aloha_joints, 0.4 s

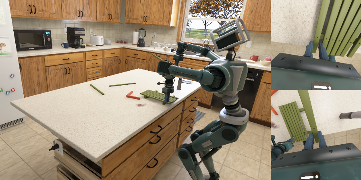R joints 109 36 -88 100 -82 96 -116, 473 -136 275, 18 0 -98, 0 -100 0, 17. L joints 100 32 -118 112 -90 66 -106, 397 115 46, -1 0 -100, -6 -100 0, 21. Torso joints 320. Base. Camera -206 1405 630, 55 -76 -34, -80 -60 6
[1.751, 0.563, -2.051, 1.952, -1.562, 1.158, -1.851, 0.19, 1.899, 0.630, -1.532, 1.744, -1.430, 1.677, -2.020, 0.15, 0.320, 0.000, 0.000, 0.000]

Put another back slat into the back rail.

[1.760, 0.568, -2.045, 1.956, -1.551, 1.168, -1.855, 0.19, 1.899, 0.630, -1.531, 1.745, -1.431, 1.676, -2.019, 0.00, 0.320, 0.000, 0.000, 0.000]
